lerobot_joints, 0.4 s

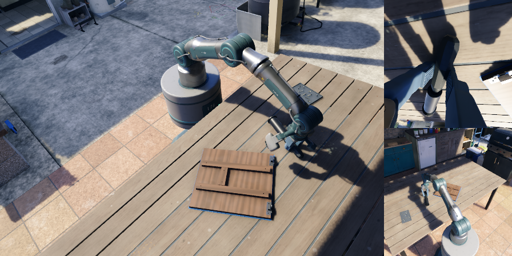R joints 7 61 56 5 80 -165, 685 -63 776, -28 13 -95, -41 -91 0, 29. Torso joints 58. Base. Camera 1053 -800 1770, -57 40 -72, 69 71 -15
{"j1.pos": 7.4, "j2.pos": 60.6, "j3.pos": 56.0, "j4.pos": 5.0, "j5.pos": 80.3, "j6.pos": -165.2, "grip.pos": 32, "t1.pos": 57.6, "forward.pos": 0.0, "left.pos": 0.0, "turn_left.pos": 0.0}

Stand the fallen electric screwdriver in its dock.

{"j1.pos": 7.6, "j2.pos": 57.6, "j3.pos": 60.4, "j4.pos": 4.7, "j5.pos": 76.3, "j6.pos": -164.1, "grip.pos": 21, "t1.pos": 57.6, "forward.pos": 0.0, "left.pos": 0.0, "turn_left.pos": 0.0}
